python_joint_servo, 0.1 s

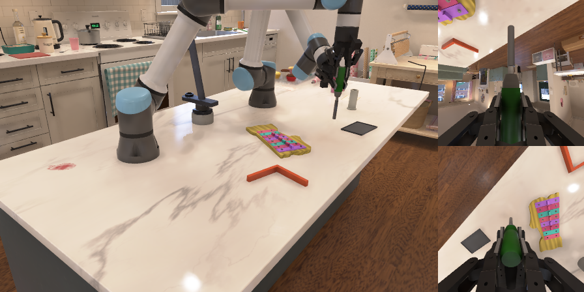R joints 36 32 57 89 90 81, 560 111 289, 1 -1 -100, -71 -70 0, 29. L joints 3 10 136 203 52 -21, 556 115 242, 64 -64 -42, 71 70 0, 29. Camera 979 -1115 516, -57 72 -39, 78 62 1
right.servo_j([0.633, 0.561, 0.995, 1.554, 1.575, 1.421])
right.gripper.move(0.029)
left.servo_j([0.046, 0.175, 2.367, 3.548, 0.910, -0.371])
left.gripper.move(0.029)

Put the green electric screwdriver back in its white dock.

right.servo_j([0.631, 0.560, 0.996, 1.554, 1.569, 1.419])
right.gripper.move(0.000)
left.servo_j([0.047, 0.177, 2.367, 3.552, 0.910, -0.369])
left.gripper.move(0.019)
